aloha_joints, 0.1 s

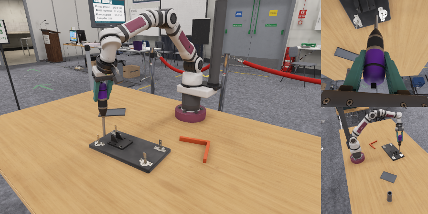R joints 2 41 68 -56 91 85, 474 -129 977, -8 -46 -88, 97 -26 4, 36. Camera 907 504 1232, -73 -57 -38, -62 79 0
[0.034, 0.717, 1.192, -0.970, 1.596, 1.478, 0.44]

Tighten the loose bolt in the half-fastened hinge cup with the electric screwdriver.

[0.042, 0.810, 0.954, -0.980, 1.783, 1.290, 0.33]
